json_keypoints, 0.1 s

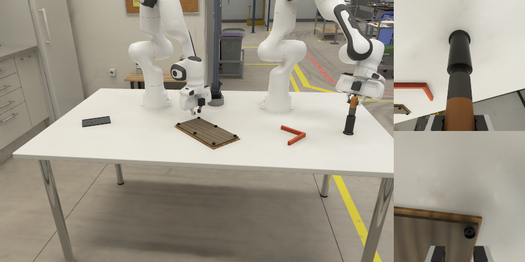R 280 -78 817, 0 1 -100, -79 61 0, 30. L 362 670 920, 36 -29 -89, 63 77 0, 30. Camera 1842 161 1439, -90 -14 -42, -14 99 -3
{"right": {"points": [279.9, -78.9, 937.4, 299.7, -93.6, 817.3, 260.2, -62.8, 817.5]}, "left": {"points": [319.2, 704.6, 1026.7, 378.4, 689.0, 920.5, 346.5, 650.0, 920.4]}}

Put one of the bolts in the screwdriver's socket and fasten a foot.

{"right": {"points": [316.0, -112.1, 956.0, 331.2, -128.3, 835.5, 295.9, -92.7, 836.6]}, "left": {"points": [319.2, 704.7, 1027.1, 368.7, 677.1, 920.8, 356.1, 661.6, 920.8]}}
